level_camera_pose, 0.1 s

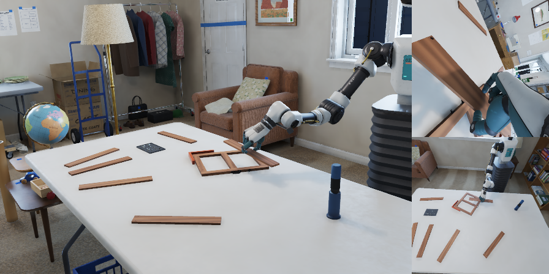R 165 595 1691, -31 91 28, -78 -7 -62, 25, tips 16 19 107, 17 74 107, 6 45 63, -10 43 56, -22 42 51. Base. Camera 692, -1 29 96, 100 4 0
R541649673469591528422493438025t500500500i500500500m500500500r500500500l500500500 B500500500

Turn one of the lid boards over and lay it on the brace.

R548655670472590533416494446010t501512497i502489496r500499501l501500500
